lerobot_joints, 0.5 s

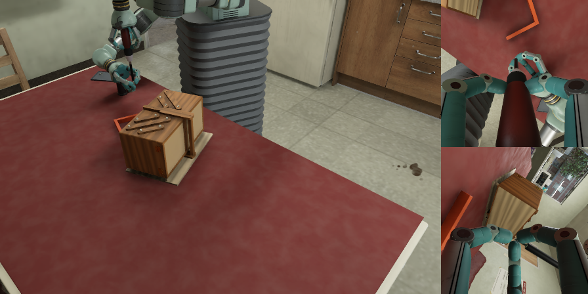R joints 54 3 -70 47 -69 83 56, 468 165 127, -39 90 -19, -8 18 98, 8, tips 0 -12 133, 10 6 132, -10 6 133. L joints 100 37 -92 109 -119 112 44, 466 163 287, 0 2 -100, 99 15 0, 25, tips 0 22 132, 18 -9 131, -17 -8 131. Torso joints 400. Base. Camera 634 1547 835, -29 -74 -61, -93 37 -1
{"right_j1.pos": 53.9, "right_j2.pos": 3.1, "right_j3.pos": -70.3, "right_j4.pos": 46.9, "right_j5.pos": -68.8, "right_j6.pos": 83.1, "right_j7.pos": 55.8, "right_grip.pos": 5, "right_thumb_x.pos": 0.0, "right_thumb_y.pos": -12.1, "right_thumb_z.pos": 132.6, "right_index_x.pos": 10.3, "right_index_y.pos": 6.0, "right_index_z.pos": 132.5, "right_middle_x.pos": -10.0, "right_middle_y.pos": 5.8, "right_middle_z.pos": 132.7, "left_j1.pos": 100.0, "left_j2.pos": 37.0, "left_j3.pos": -92.1, "left_j4.pos": 109.1, "left_j5.pos": -118.5, "left_j6.pos": 112.3, "left_j7.pos": 44.2, "left_grip.pos": 18, "left_thumb_x.pos": 0.0, "left_thumb_y.pos": 22.5, "left_thumb_z.pos": 131.6, "left_index_x.pos": 17.8, "left_index_y.pos": -9.2, "left_index_z.pos": 131.5, "left_middle_x.pos": -17.1, "left_middle_y.pos": -8.5, "left_middle_z.pos": 131.4, "t1.pos": 399.8, "forward.pos": 0.0, "left.pos": 0.0, "turn_left.pos": 0.0}

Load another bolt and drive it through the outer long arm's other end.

{"right_j1.pos": 53.9, "right_j2.pos": 3.1, "right_j3.pos": -70.3, "right_j4.pos": 46.9, "right_j5.pos": -68.8, "right_j6.pos": 83.1, "right_j7.pos": 55.8, "right_grip.pos": 6, "right_thumb_x.pos": 0.0, "right_thumb_y.pos": -12.2, "right_thumb_z.pos": 132.5, "right_index_x.pos": 10.7, "right_index_y.pos": 6.1, "right_index_z.pos": 132.6, "right_middle_x.pos": -10.3, "right_middle_y.pos": 5.9, "right_middle_z.pos": 132.8, "left_j1.pos": 103.2, "left_j2.pos": 36.8, "left_j3.pos": -91.6, "left_j4.pos": 107.9, "left_j5.pos": -116.7, "left_j6.pos": 114.7, "left_j7.pos": 42.1, "left_grip.pos": 7, "left_thumb_x.pos": 0.0, "left_thumb_y.pos": 7.5, "left_thumb_z.pos": 120.7, "left_index_x.pos": -1.3, "left_index_y.pos": 3.7, "left_index_z.pos": 114.5, "left_middle_x.pos": -2.1, "left_middle_y.pos": -0.4, "left_middle_z.pos": 120.4, "t1.pos": 399.9, "forward.pos": 0.1, "left.pos": 0.0, "turn_left.pos": 0.0}
